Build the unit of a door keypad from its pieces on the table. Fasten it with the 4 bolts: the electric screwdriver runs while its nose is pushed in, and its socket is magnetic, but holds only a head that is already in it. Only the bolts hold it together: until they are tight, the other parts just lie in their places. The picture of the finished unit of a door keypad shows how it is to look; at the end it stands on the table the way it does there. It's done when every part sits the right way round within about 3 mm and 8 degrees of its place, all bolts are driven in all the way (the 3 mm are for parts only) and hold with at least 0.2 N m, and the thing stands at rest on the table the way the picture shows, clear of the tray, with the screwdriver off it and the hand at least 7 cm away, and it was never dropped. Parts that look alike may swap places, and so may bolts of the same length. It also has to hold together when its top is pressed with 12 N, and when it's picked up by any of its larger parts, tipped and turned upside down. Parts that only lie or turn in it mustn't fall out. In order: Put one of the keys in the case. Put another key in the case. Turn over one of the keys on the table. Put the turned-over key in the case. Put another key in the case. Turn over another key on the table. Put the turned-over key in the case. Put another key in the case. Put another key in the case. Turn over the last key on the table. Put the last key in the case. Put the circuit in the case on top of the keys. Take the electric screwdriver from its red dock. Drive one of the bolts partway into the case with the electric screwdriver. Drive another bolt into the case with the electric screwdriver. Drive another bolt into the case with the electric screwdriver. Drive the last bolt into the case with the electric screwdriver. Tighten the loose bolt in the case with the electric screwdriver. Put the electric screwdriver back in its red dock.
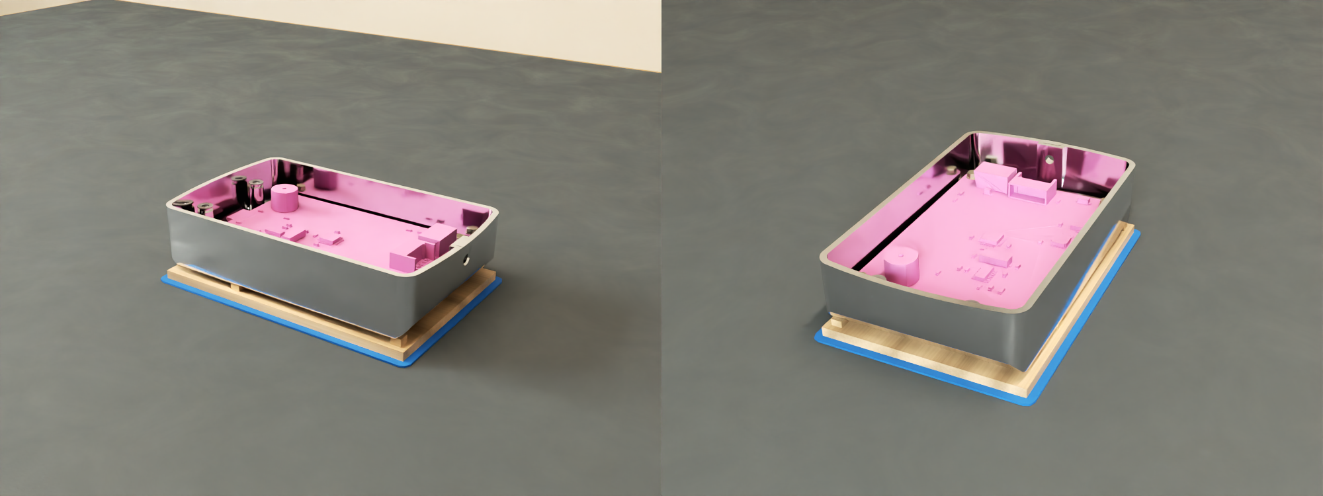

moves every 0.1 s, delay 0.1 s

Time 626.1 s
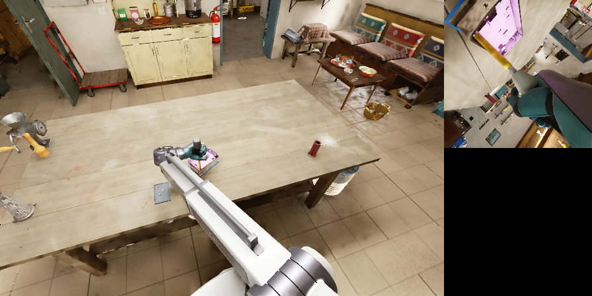C547 R482691409597511479518524595000t536565602i519532576m506529574r492525572l480528572e445668374

R499497501m500501488
hold
R500498500i500499476
hold
Rr499502481
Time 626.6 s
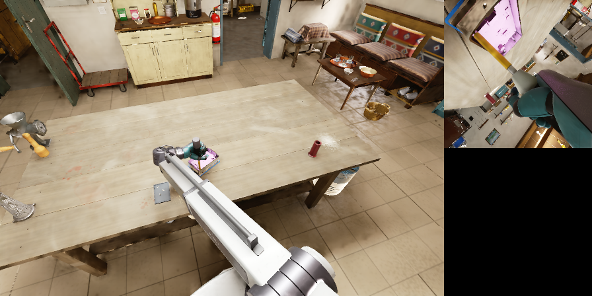C547 R481690409597510480517524595000t536565602i519532576m506529574r492525572l480528572e444667374

R501501500l503500474
R501502500
R501502501
hold
hold
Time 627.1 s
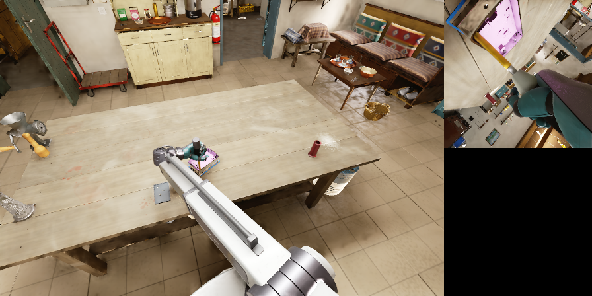C547 R482691409597511480517524595000t536565602i519532576m505529574r491525572l480528572e444667374

R501501501
Rr500502481
hold
Rl502499474
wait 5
Rr501502481l503500474
hold
hold
R500499501
R500498501
R500497502
Rr500502481
hold
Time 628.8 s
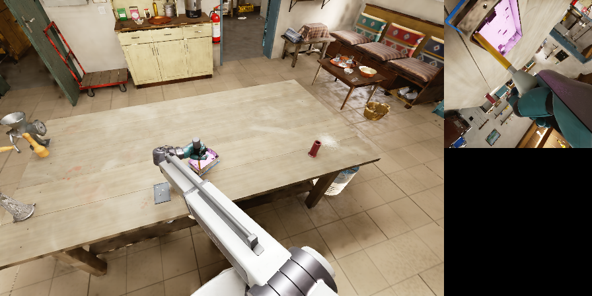C547 R481690409597510480517524595000t536565602i519532576m506529574r492525572l480528572e444667374

hold
R501500501
R501501500r499502481
R501501500
R501501501
Rl502499474
R501501501
